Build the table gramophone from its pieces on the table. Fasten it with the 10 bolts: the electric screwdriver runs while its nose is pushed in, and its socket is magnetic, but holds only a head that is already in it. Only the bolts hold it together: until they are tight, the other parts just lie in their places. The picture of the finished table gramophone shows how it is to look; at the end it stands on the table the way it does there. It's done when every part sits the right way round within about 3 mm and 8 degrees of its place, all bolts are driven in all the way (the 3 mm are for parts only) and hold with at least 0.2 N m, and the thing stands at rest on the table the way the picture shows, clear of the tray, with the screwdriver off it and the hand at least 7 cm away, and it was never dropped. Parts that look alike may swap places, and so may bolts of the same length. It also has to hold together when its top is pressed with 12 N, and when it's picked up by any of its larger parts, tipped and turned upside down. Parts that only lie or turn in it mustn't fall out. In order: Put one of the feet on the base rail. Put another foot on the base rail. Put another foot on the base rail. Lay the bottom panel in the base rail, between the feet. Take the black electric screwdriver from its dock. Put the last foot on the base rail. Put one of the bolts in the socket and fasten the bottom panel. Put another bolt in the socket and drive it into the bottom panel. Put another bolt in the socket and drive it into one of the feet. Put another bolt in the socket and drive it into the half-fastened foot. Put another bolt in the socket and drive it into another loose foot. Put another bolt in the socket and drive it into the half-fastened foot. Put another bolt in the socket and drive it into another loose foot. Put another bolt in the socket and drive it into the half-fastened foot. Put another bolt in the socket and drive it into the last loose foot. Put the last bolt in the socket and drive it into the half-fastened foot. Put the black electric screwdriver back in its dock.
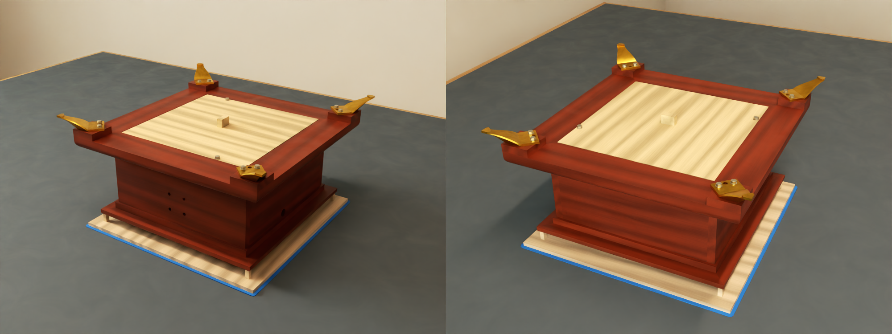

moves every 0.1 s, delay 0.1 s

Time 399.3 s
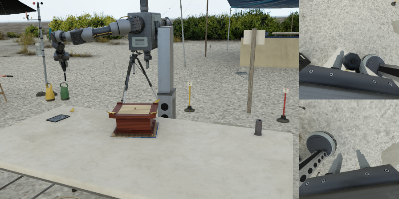C514 R486613995500600500514500599043e532505998 L321583849499582557600500503031e369520773

L503497500500500501500 B541500500
B533500500
L503497499 B524500500
B514500500
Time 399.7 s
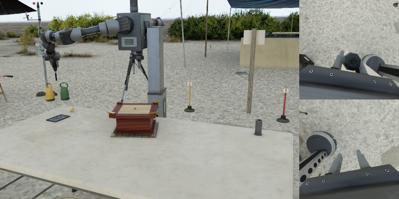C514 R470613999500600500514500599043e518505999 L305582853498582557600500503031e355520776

hold
R502499499 L504496497 B500500504
R497499499500499500500e496504502 L503497492500499500500 B499500511
R489499498500497500500 L501498486500497500500 B499500519
